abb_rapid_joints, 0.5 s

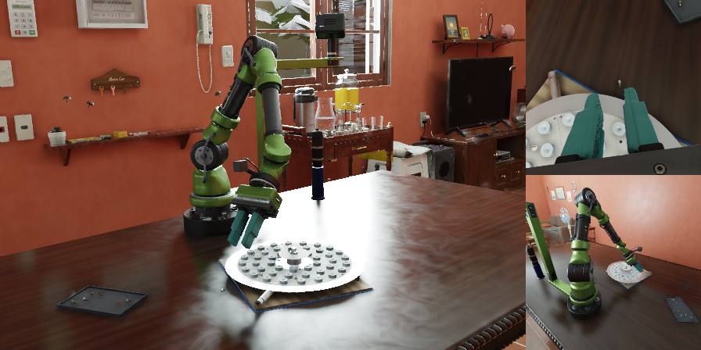R joints -36 27 -46 128 -69 30 -65, 368 -166 854, 24 -67 -71, -94 -34 1, 24. Camera 1256 -786 1228, -77 60 -21, 62 79 -3
MoveAbsJ [-36.5,27.0,-45.5,128.4,-68.7,30.0,-65.3], vmax, fine, tool0;
g_MoveTo 24.0;

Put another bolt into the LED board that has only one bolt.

MoveAbsJ [1.4,21.7,-19.6,116.4,-32.7,34.9,-117.7], vmax, fine, tool0;
